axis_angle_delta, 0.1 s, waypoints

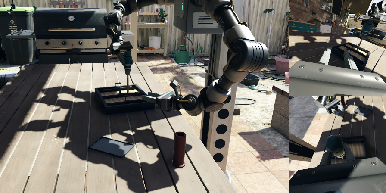R 397 38 215, -35 68 -64, 90 44 -1, 36. L 312 323 131, 81 -58 -2, -58 -81 1, 40. Base. Camera 407 1458 543, -7 -94 -34, -100 7 2

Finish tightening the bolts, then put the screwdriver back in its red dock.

right position: 0.0 -0.1 0.0; rotation: 0.04 -0.07 1.00 0.5; gripper: 2.6
left position: 0.0 0.0 0.0; rotation: 0.15 -0.99 -0.03 0.4
base: 0.0 0.0 -0.1
